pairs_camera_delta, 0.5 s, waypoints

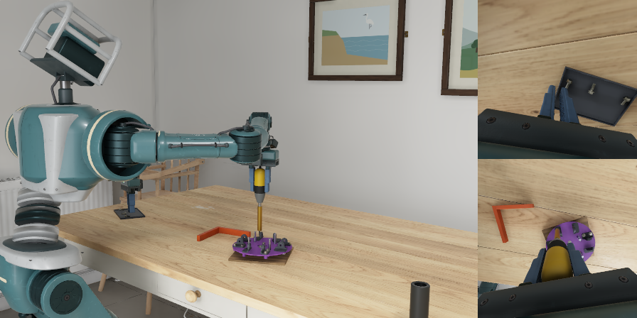R 67 91 1795, 0 99 15, 95 5 -32, 36. L -412 193 2174, 2 100 8, -44 -6 90, 10. Base. Camera 543, 0 -99 -14

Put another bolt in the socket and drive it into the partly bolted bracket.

R: position x=+0 y=-2 z=+0 grip=-36 | L: position x=-9 y=+0 z=+10 rotation rx=+3.8 ry=+4.3 rz=+1.9 grip=+1 | base forward=+0 left=+0 turn_left=+0.0
